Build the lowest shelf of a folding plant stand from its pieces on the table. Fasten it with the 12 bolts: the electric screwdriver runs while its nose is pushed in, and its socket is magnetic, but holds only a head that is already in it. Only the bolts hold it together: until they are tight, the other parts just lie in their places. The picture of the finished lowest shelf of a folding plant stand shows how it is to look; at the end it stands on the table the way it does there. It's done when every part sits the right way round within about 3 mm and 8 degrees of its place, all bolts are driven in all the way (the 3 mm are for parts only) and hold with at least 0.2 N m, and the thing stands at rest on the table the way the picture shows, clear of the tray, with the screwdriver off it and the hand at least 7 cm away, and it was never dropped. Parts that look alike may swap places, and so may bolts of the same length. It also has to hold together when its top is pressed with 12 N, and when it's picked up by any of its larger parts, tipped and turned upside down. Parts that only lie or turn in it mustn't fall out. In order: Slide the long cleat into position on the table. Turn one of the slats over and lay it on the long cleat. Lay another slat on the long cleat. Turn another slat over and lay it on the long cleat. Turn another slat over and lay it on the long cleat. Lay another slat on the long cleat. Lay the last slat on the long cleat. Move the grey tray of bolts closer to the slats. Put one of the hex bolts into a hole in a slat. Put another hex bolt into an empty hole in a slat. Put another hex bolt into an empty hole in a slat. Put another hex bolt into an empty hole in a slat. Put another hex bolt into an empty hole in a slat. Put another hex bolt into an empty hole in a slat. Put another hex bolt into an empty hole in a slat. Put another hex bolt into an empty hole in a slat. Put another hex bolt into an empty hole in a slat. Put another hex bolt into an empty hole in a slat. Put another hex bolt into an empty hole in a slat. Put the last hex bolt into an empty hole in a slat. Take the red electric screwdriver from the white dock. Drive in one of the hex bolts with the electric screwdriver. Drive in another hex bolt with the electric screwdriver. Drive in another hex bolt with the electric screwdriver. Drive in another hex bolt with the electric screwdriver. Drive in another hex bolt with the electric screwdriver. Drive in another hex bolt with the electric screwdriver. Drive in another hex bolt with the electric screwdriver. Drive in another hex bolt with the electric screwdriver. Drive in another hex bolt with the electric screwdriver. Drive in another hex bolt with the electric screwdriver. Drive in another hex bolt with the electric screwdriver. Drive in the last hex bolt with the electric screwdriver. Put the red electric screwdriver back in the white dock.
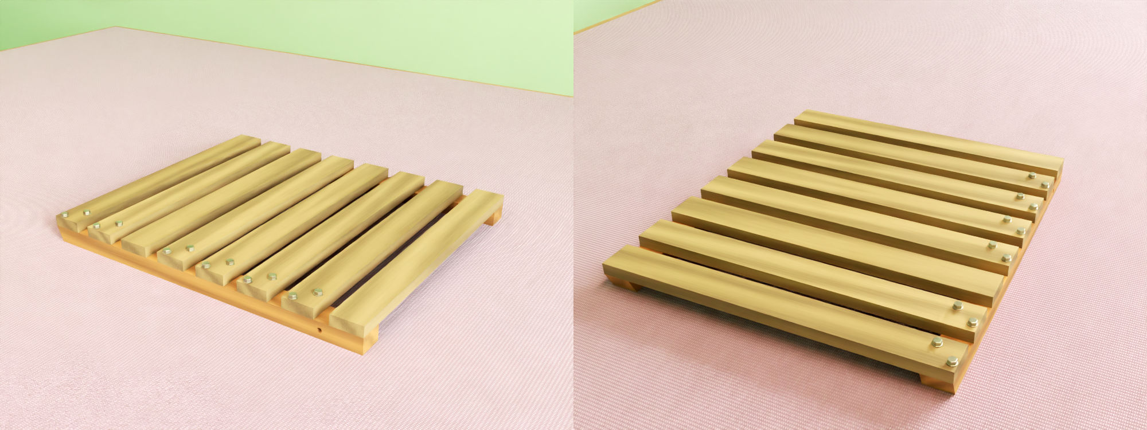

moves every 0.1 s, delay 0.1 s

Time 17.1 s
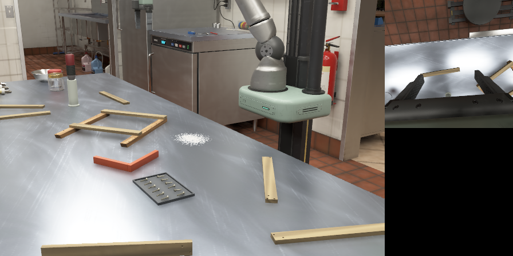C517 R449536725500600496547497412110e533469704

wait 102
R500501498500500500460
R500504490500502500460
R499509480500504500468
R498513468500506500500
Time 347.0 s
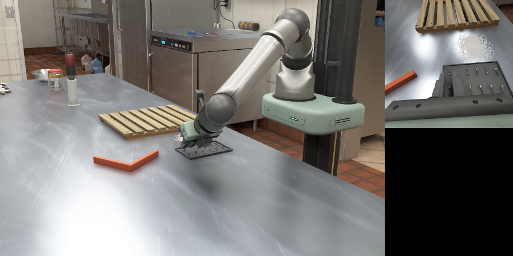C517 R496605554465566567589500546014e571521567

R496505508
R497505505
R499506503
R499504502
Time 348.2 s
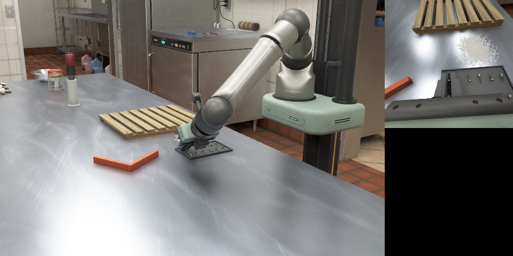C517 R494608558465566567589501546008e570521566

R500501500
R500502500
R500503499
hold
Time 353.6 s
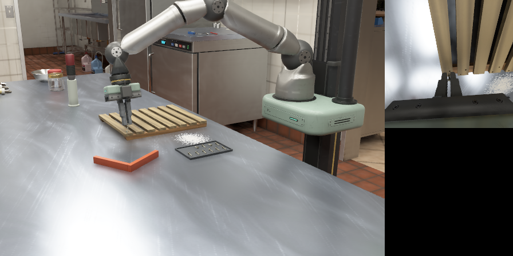C517 R448602589517595476588496548006e516509626

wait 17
R501502500
R501505500
R501506500
R501505500
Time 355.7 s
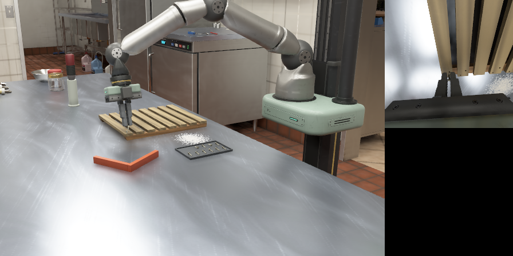C517 R448603589517595476588496548006e516509626

R500504500
hold
R500502499
hold
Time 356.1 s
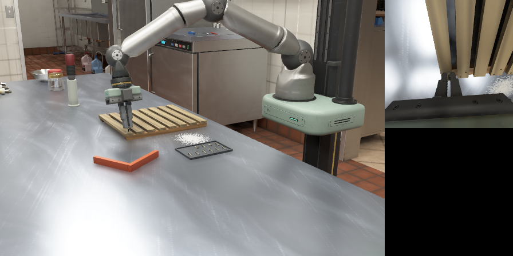C517 R448605590518595476588496548006e516510626

R501503499
hold
R500503499496500498500
R500503500491500495500
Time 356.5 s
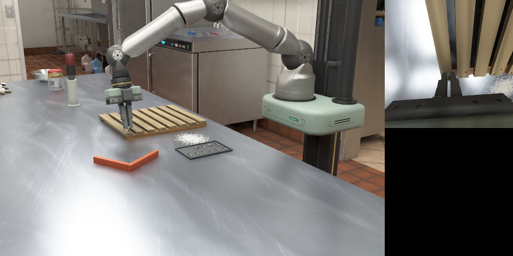C517 R448605589517595476588496548006e516509626

R500501501488500493500
R499501501487500492500
R499502501491500495500
R500501501496500498500
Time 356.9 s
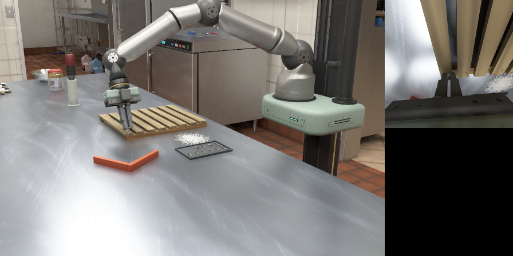C517 R448606589526588461587495548006e511515633

hold
hold
hold
hold
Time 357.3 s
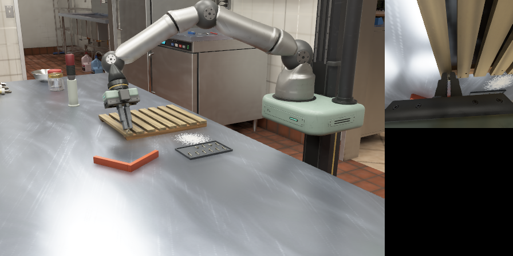C517 R448606590528586458587496548006e511516635

hold
hold
hold
hold
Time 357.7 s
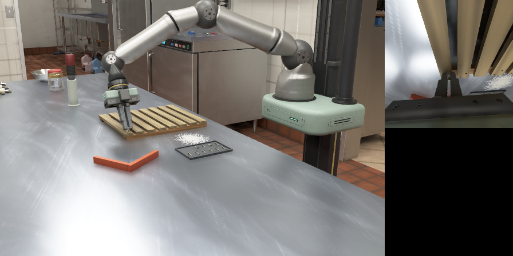C517 R448606590528586458587496548006e511516635

hold
hold
hold
R500501500500500500514
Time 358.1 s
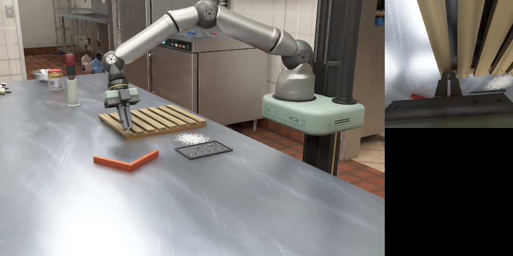C517 R448606590528586458587496548006e511516635

R500501500500500500508
hold
hold
R500495500
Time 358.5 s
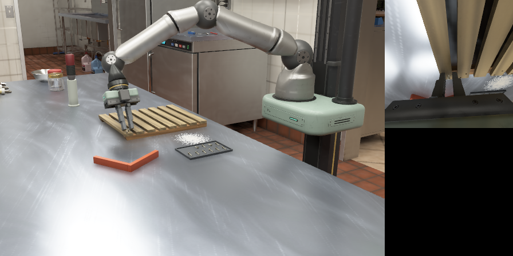C517 R448607590528586458587496548014e510516635

R500487499
R506484496503500502500
R516488492509499505500
R523493488513499507500
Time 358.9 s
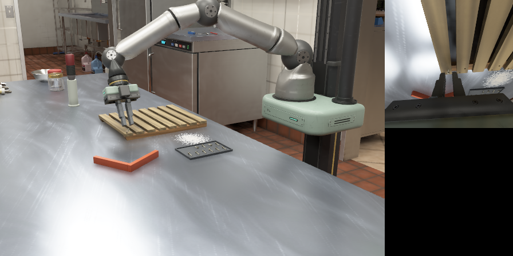C517 R449602589527587459587496548014e512512634

R525499486515500508500
R526502486515499509500
R526502485515499509500
R525503486515499509500
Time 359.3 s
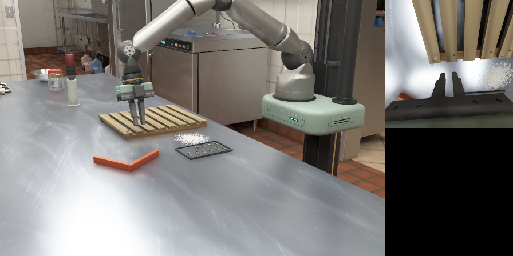C517 R460601583516597479587496549014e524499623

R526503485516499509500
R526503485516499509500e533491462
R526503485515500509500
R526502485515500509500
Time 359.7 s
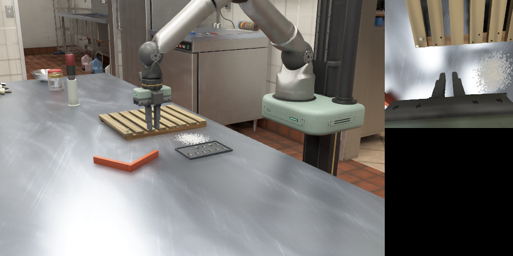C517 R471602577502600502587497549014e537493608

R527500485515499509500
R528499485515499509500
R528498485516499509500
R528498485516499509500
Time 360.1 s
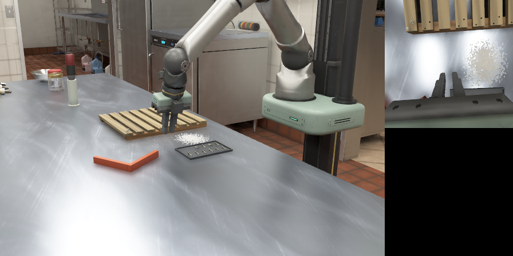C517 R483601570488596524587499549014e552493593

R527499485515499509500
R527499485515500509500
R527502484515500510500e534522470
R526505483515499509500
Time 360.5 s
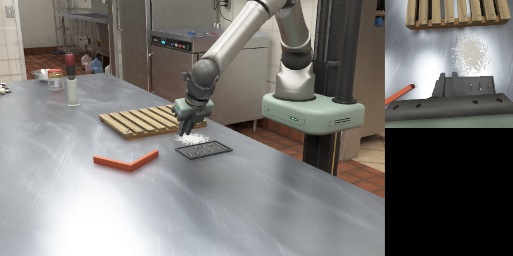C517 R495600564475586545587499550014e567498581

R525509484514499509500
R521510487512499508500
R517509490510500506500
R510506494506500503500
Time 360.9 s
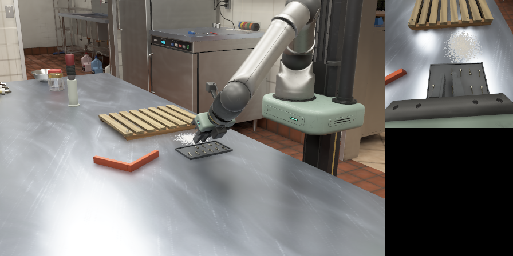C517 R506603557463570561586501551014e579509569

R504504498502500501500
R501501500
hold
hold
